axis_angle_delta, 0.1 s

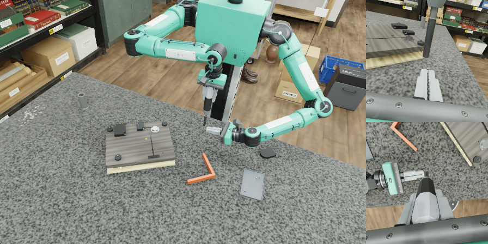R 490 57 1055, 0 0 -100, 9 -100 0, 32. L 484 82 860, 1 -98 -22, -100 -1 0, 2. Base. Camera 1359 272 1751, -67 -25 -69, -40 91 6

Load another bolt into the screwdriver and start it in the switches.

right position: -0.2 0.3 0.2; rotation: 0.85 -0.45 0.26 0.1; gripper: 2.2
left position: -0.1 -0.8 0.1; rotation: -0.85 0.53 -0.04 0.5; gripper: 0.0
base: 0.0 0.0 0.0
